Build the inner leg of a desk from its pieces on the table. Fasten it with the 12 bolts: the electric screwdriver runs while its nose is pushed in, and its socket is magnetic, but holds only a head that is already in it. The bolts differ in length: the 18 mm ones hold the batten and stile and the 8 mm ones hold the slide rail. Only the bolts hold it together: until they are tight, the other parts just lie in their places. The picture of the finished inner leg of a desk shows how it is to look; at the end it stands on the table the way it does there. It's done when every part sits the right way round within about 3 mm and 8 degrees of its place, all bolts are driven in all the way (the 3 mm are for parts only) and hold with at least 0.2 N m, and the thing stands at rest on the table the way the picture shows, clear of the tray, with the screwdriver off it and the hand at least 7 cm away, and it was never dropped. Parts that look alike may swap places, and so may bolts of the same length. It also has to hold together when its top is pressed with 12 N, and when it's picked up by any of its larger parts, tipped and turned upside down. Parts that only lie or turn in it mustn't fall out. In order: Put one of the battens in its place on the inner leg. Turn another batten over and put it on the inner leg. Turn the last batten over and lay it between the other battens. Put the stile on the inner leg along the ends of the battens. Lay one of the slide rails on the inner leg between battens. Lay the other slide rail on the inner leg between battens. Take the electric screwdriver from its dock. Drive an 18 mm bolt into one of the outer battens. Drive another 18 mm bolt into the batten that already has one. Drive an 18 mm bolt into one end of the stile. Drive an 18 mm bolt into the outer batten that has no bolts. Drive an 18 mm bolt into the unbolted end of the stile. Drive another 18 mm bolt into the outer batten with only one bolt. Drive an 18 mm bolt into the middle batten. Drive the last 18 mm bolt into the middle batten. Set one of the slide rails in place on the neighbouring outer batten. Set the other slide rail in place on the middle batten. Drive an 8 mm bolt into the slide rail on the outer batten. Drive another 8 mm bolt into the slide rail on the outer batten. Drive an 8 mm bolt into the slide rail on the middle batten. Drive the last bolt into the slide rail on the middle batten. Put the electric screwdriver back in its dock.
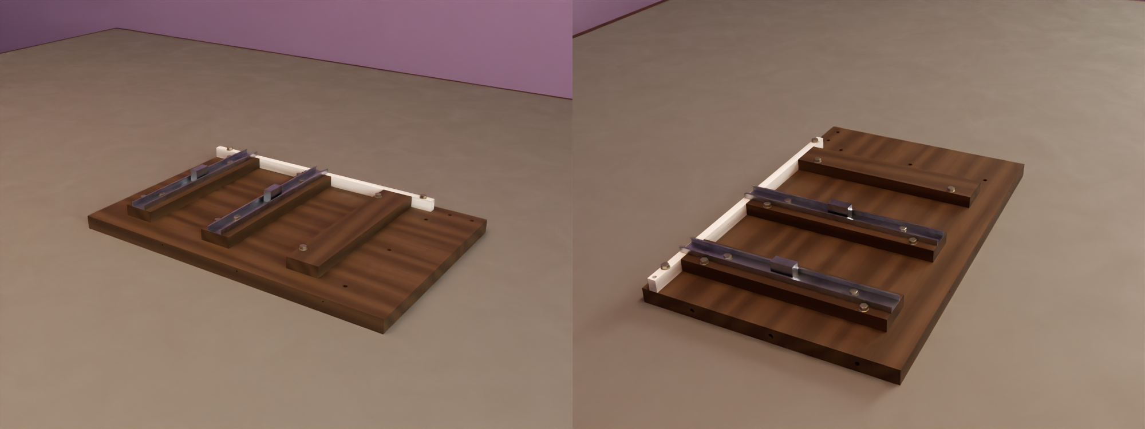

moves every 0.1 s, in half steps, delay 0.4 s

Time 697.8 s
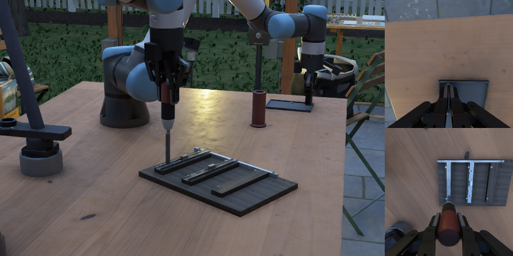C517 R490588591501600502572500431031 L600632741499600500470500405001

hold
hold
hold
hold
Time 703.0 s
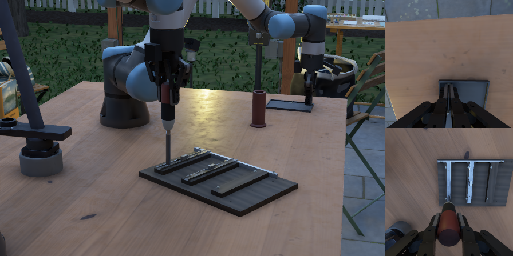C517 R490588591502600502572500431031 L600632741499600500470500405001

hold
R500498500
hold
R497500499
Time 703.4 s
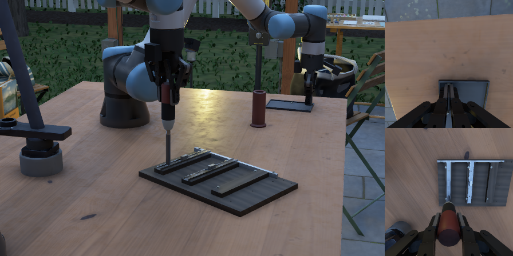C517 R490588591502600502572500431031 L600632741499600500470500405001

hold
R499502498
hold
hold
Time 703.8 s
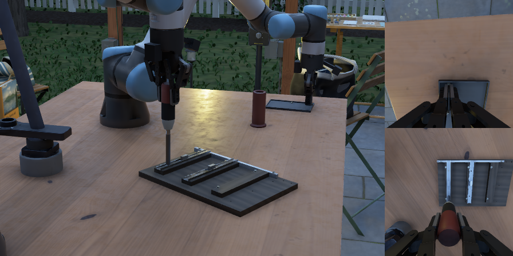C517 R490588591501600502572500431031 L600632741499600500470500405001

hold
hold
hold
hold
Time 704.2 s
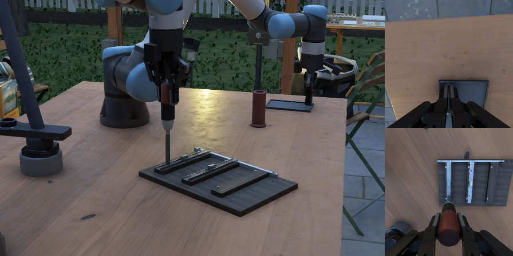C517 R490588591502600502572500431031 L600632741499600500470500405001

hold
hold
hold
hold
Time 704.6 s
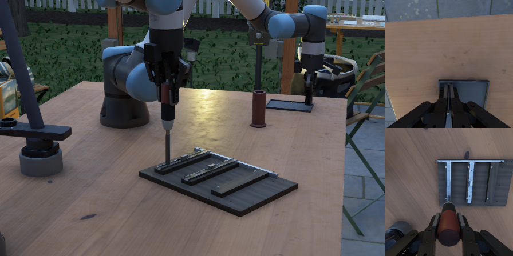C517 R490588591502600502572500431031 L600632741499600500470500405001

hold
hold
hold
hold
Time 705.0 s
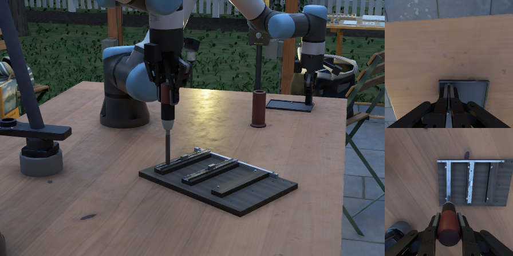C517 R490588591502600502572500431031 L600632741499600500470500405001

R500500500
R500498500
R499498498
R499500498
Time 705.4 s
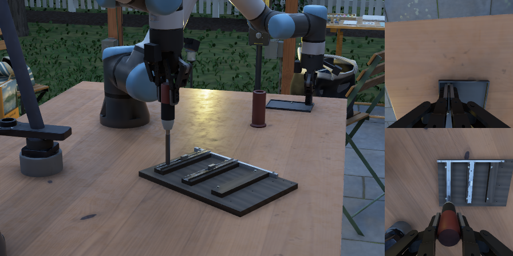C517 R490588591502600502572500431031 L600632741499600500470500405001

hold
R500502500
hold
hold
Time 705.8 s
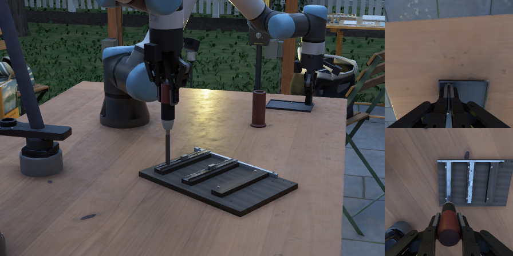C517 R490588591502600502572500431031 L600632741499600500470500405001

hold
hold
hold
hold
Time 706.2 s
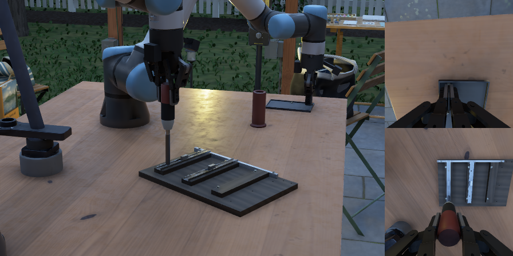C517 R490588591502600502572500431031 L600632741499600500470500405001

hold
hold
hold
hold
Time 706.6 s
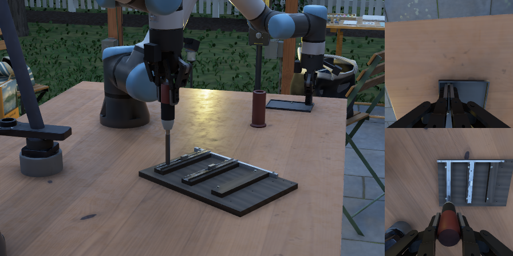C517 R490588591502600502572500431031 L600632741499600500470500405001

hold
hold
hold
hold
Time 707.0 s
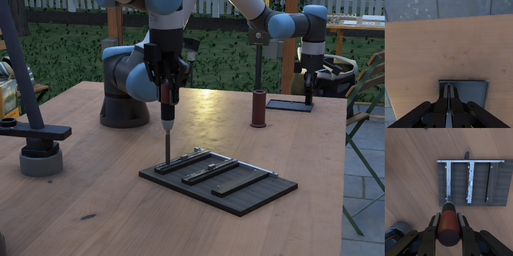C517 R490588591502600502572500431031 L600632741499600500470500405001

R501500497
R502498499
hold
R499500498
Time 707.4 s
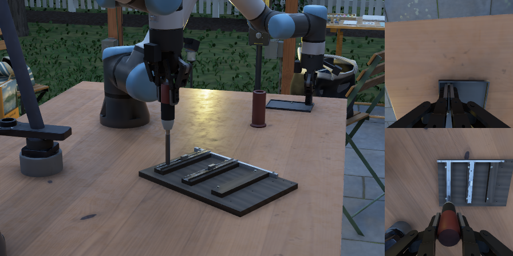C517 R490588591502600502572500431031 L600632741499600500470500405001

hold
R499502498
hold
hold
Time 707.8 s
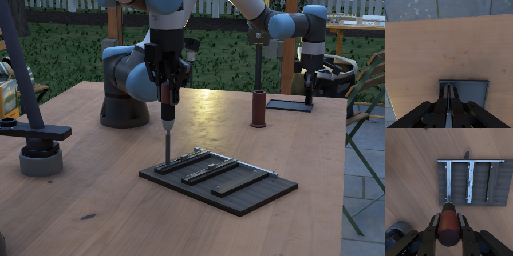C517 R490588591501600502572501431031 L600632741499600500470500405001

hold
hold
hold
hold
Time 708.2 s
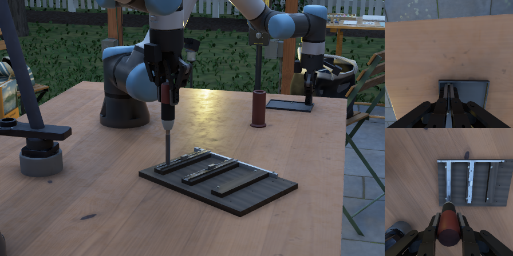C517 R490588590502600503572501431031 L600632741499600500470500405001

hold
hold
hold
hold
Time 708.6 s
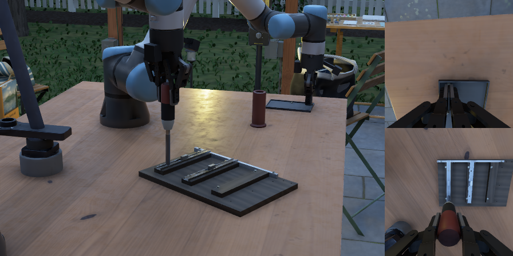C517 R490588590502600503572501431031 L600632741499600500470500405001

hold
hold
hold
hold
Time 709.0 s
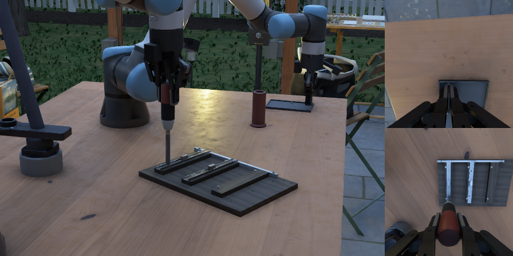C517 R490588590502600503572501431031 L600632741499600500470500405001

R501500497
R501498497
hold
hold
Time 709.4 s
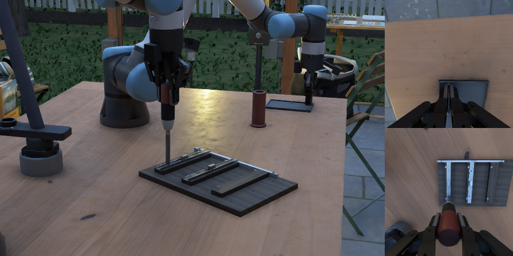C517 R490588590502600503572501431031 L600632741499600500470500405001

R500500500
R500502500
hold
R501502497
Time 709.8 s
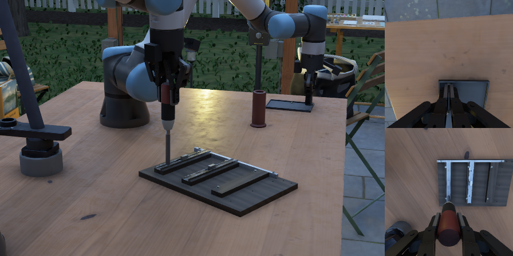C517 R490588590501600503572501431031 L600632741499600500470500405001

hold
hold
hold
hold
